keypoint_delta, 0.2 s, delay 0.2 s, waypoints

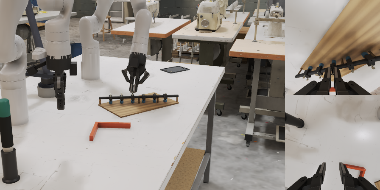R -250 394 1141, 0 100 -1, -15 1 99, 34. L -32 492 1610, -13 91 -39, 97 3 -25, 6. Camera 1326, 0 31 95, 100 -1 0

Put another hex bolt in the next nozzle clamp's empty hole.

R501500500500500500499500500 L500498500494500502502500500
